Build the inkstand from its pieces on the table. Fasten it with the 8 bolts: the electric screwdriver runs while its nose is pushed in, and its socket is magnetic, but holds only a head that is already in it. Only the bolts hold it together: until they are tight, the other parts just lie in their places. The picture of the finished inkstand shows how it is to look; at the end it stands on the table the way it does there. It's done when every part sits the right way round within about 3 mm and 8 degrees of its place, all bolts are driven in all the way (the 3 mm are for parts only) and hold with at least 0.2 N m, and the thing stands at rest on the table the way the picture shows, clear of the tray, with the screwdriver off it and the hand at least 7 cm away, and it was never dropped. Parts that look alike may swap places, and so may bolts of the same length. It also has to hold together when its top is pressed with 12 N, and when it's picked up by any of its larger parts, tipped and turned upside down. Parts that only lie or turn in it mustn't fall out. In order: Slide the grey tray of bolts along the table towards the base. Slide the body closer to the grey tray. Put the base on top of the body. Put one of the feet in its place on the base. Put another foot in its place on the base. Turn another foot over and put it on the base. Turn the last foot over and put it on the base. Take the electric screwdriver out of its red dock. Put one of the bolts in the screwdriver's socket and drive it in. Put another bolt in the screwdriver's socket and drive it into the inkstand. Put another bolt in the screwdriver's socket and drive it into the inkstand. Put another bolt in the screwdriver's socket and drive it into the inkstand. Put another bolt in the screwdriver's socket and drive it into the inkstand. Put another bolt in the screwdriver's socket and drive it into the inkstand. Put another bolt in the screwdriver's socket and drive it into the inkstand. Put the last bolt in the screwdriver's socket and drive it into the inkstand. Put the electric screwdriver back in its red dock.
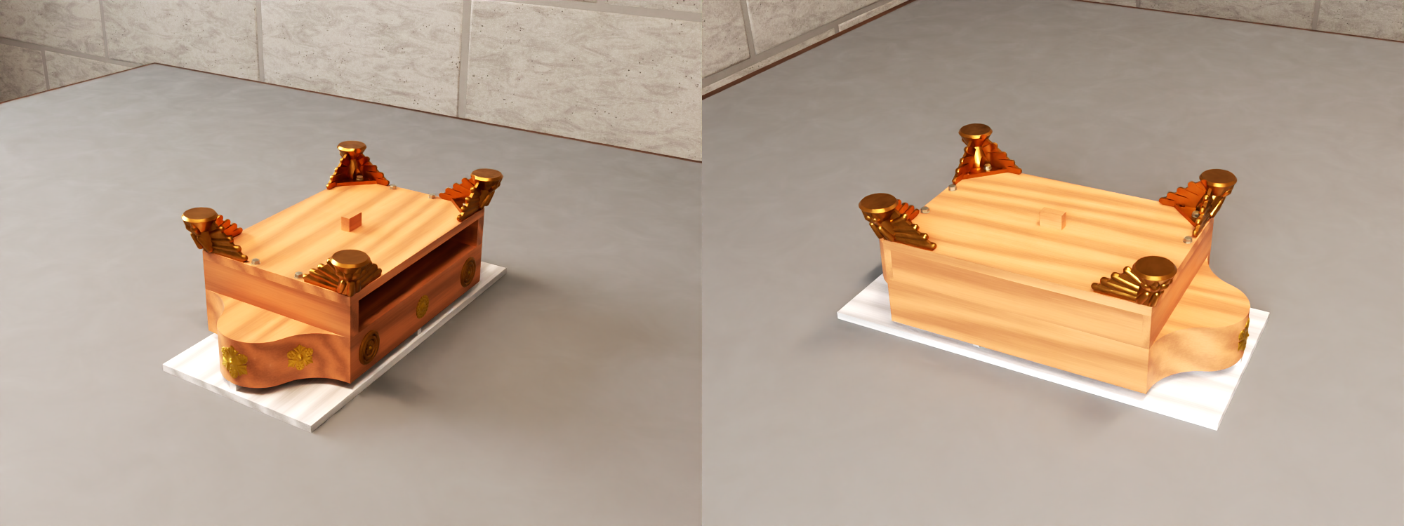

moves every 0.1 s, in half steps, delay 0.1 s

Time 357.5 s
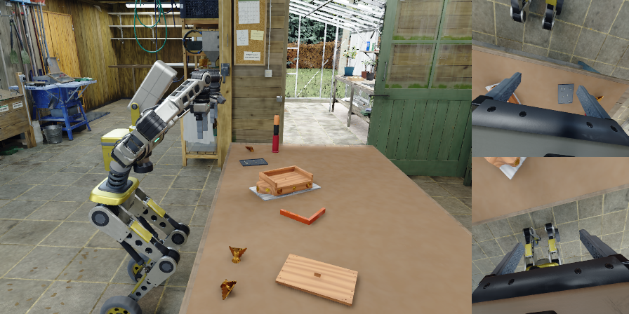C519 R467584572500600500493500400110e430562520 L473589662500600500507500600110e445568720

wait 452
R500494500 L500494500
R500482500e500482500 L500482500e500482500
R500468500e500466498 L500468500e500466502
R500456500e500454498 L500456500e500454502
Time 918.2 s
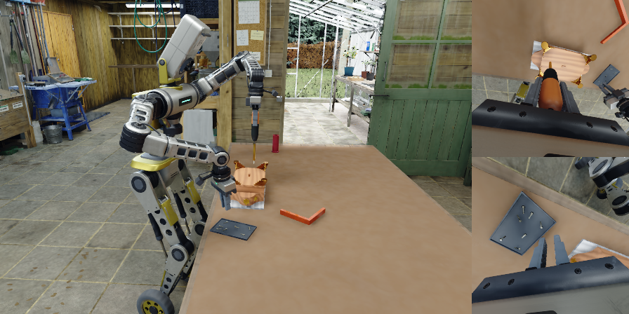C519 R491646528508599510450495586015e422568501 L523585615499600494490494401034e511517688

R491524483489516511500 L502528506
R495510490494508504500 L498514500
hold
L500498500
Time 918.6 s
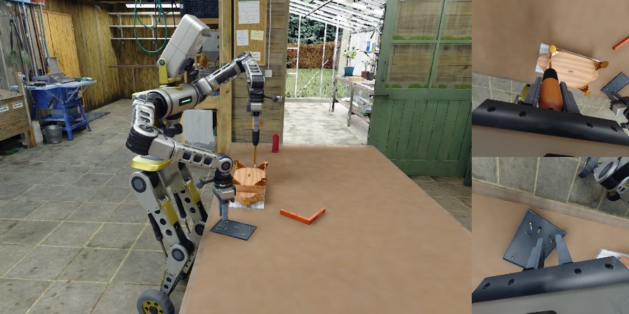C519 R488652524500600501463500593021e425569502 L523591617500600499493499400034e512519687

hold
hold
hold
L500498500
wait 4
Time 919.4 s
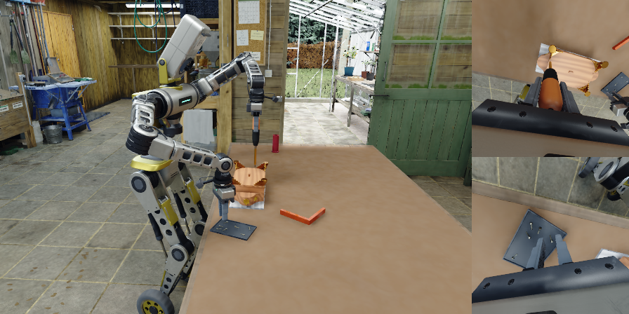C519 R489652524500600501463500593021e425569502 L523592617500600499493499400034e512519687

hold
hold
hold
hold
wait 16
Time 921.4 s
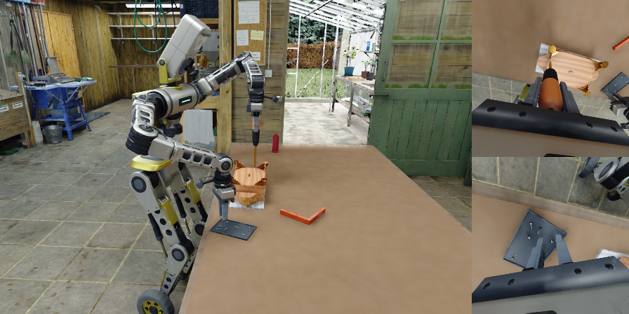C519 R489652524500600501463500593021e425569502 L523592617500600499493499400034e512519687

hold
hold
hold
hold
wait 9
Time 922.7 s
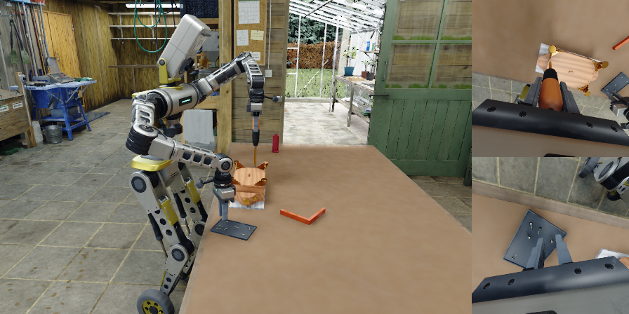C519 R489652524500600501463500593021e425569502 L523592617500600499493499400034e512519687

hold
hold
hold
hold
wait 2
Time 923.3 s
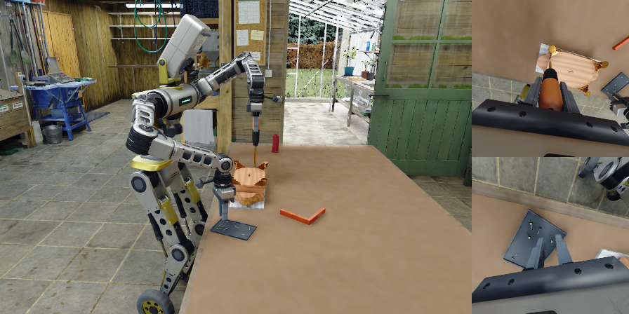C519 R489652524500600501463500593021e425569502 L523592617500600499493499400034e512519687

hold
hold
hold
hold
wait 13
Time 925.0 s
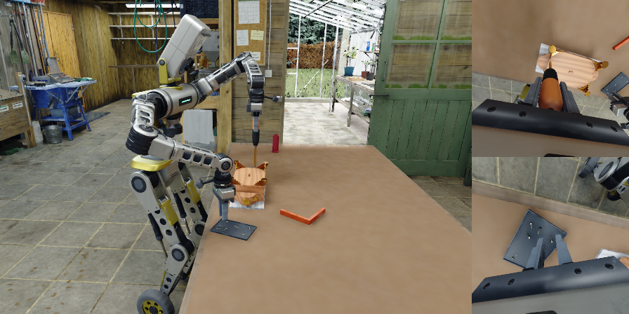C519 R489652524500600501463500593021e425569502 L523592617500600499493499400034e512519687

hold
hold
hold
hold
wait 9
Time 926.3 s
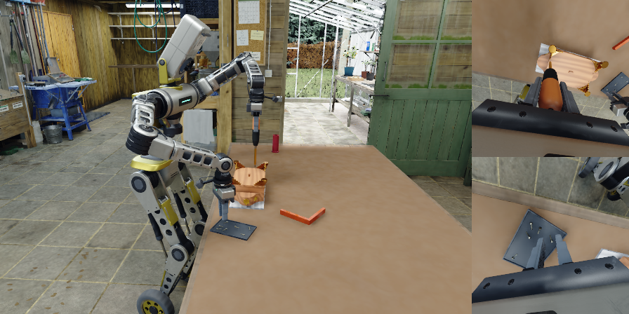C519 R489652524500600501463500593021e425569502 L523592617500600499493499400034e512519687

hold
hold
hold
hold
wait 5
